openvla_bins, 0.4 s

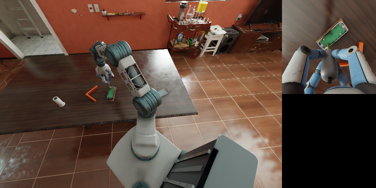R -293 -121 894, -3 60 80, -100 1 -4, 27, tips 0 -24 156, 24 0 157, 0 22 157, -23 0 156. Base. Head -48 53. Camera 795, 0 -60 -80

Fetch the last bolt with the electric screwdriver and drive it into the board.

128 128 128 128 128 128 19 128 128 127 128 128 127 128 128 128 129 128 128 128 128 128 128 128
